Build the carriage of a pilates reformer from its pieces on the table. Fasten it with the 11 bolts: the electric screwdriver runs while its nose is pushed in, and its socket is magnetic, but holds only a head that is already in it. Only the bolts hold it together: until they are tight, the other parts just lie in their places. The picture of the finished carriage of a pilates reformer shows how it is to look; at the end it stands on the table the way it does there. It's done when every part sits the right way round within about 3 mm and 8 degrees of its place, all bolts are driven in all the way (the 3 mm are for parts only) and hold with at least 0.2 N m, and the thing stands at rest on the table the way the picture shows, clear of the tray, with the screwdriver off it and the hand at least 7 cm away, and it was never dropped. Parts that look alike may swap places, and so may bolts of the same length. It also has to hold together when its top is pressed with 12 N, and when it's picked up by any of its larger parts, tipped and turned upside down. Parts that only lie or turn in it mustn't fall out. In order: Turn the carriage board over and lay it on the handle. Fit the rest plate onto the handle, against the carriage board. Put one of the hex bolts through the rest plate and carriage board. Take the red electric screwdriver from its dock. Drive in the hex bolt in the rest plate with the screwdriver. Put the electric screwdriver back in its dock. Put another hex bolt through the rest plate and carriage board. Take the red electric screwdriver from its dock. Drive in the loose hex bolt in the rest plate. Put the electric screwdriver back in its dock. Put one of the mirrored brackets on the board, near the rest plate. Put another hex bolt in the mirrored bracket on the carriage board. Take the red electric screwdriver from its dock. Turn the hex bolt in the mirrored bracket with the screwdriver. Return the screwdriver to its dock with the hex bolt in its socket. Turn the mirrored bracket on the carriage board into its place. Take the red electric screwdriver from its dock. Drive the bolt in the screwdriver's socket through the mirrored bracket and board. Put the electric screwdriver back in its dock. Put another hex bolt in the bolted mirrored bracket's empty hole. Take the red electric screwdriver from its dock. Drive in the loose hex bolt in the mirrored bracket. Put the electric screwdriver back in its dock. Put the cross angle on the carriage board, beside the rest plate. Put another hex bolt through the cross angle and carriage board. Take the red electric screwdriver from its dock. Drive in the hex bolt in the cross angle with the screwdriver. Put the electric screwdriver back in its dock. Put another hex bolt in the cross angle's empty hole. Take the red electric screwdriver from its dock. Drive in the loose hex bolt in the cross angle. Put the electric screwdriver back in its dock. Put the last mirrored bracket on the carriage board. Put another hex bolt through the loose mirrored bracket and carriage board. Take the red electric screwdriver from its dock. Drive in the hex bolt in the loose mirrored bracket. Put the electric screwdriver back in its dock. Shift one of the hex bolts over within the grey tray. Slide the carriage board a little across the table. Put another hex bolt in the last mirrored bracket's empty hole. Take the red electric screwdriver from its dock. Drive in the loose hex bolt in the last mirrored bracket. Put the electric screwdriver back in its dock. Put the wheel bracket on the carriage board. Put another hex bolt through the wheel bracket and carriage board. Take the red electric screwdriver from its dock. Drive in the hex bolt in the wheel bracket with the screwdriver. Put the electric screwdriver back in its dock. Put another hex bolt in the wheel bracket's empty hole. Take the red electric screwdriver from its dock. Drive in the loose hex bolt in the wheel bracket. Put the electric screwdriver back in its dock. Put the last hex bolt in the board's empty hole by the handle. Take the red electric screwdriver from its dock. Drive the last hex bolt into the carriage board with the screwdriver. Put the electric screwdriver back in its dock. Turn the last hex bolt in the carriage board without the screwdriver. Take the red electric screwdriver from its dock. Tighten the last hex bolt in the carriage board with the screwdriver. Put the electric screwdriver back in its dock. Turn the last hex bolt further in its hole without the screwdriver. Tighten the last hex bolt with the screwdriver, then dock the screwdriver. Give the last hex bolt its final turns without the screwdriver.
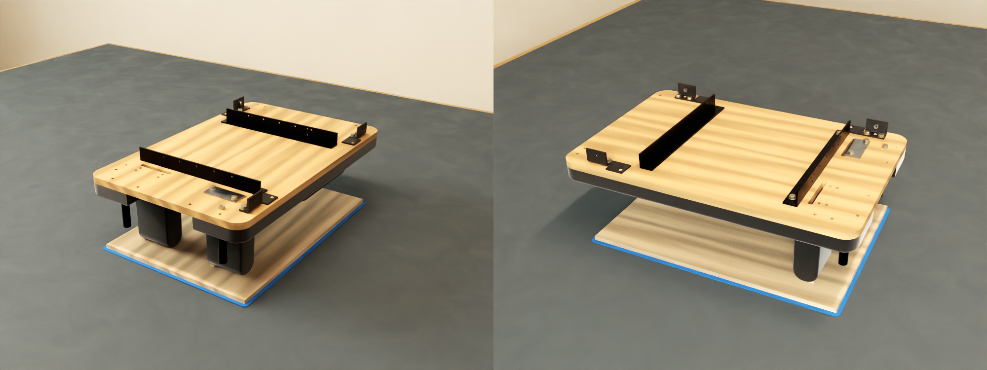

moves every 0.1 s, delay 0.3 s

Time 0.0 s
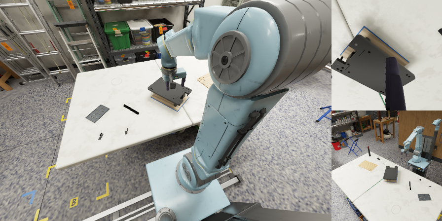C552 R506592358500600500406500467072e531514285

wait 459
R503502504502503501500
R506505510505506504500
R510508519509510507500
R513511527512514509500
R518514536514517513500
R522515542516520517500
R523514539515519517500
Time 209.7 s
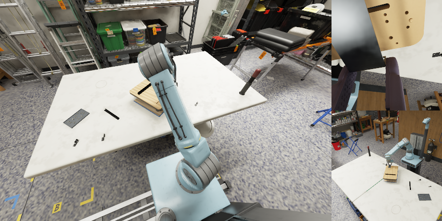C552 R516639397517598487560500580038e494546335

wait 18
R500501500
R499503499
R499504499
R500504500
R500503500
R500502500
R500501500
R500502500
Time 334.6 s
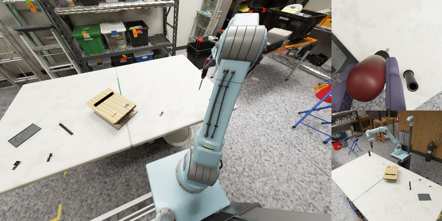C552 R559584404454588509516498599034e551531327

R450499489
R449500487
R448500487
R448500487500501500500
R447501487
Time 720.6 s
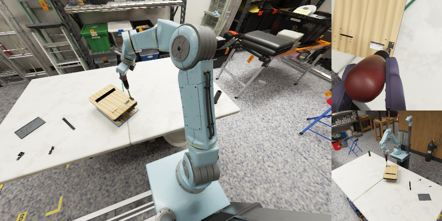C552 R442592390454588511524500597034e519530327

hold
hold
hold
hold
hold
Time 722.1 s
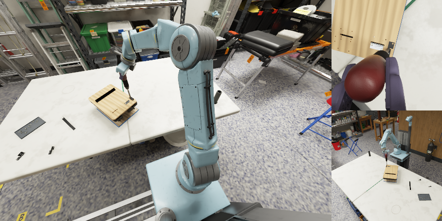C552 R442592390454588511524500597034e519530327

hold
hold
hold
hold
hold
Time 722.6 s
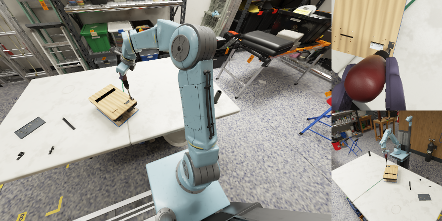C552 R442592390454588511524500597034e519530327

hold
hold
hold
hold
hold
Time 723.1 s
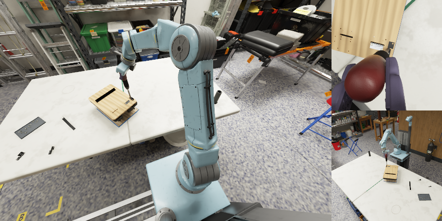C552 R442592390454588511524500597034e519530327

hold
hold
hold
hold
hold
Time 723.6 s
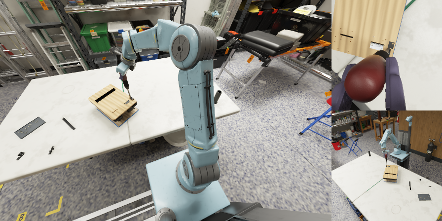C552 R442592390454588511524500597034e519530327

hold
hold
hold
hold
hold
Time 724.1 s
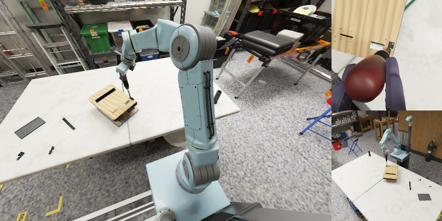C552 R442592390454588511524500597034e519530327

hold
hold
hold
hold
hold
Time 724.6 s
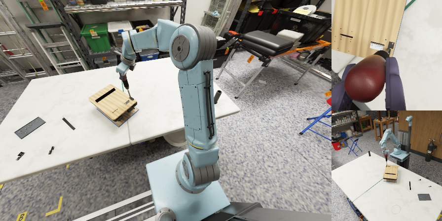C552 R442592390454588511524500597034e519530327

hold
hold
hold
hold
hold
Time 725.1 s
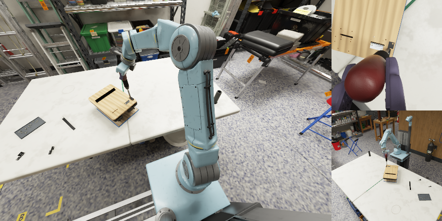C552 R442592390454588511524500597034e519530327

hold
hold
hold
hold
hold
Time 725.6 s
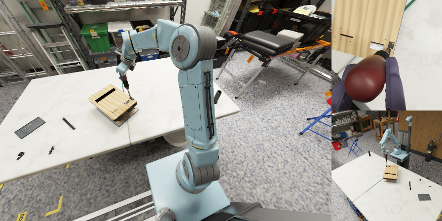C552 R442592390454588511524500597034e519530327

hold
hold
hold
hold
hold
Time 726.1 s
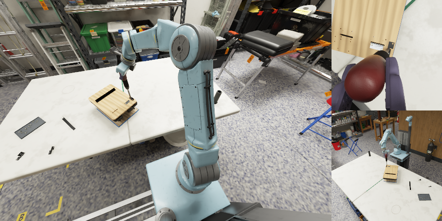C552 R442592390454588511524500597034e519530327

hold
hold
hold
hold
hold
